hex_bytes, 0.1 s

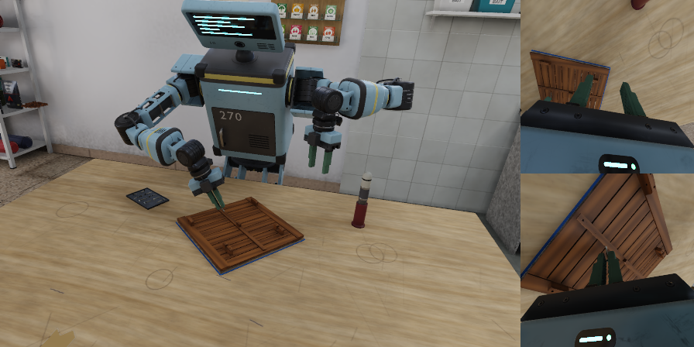R -114 578 1008, 45 89 -1, 89 -45 10, 6. L 201 402 965, 0 100 -1, 58 0 -82, 50. Base. Camera 646, 2 41 91, 100 -4 0

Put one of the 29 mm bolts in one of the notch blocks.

7B28AE83F82A77F74EFFF8008008008008008008BF800800800
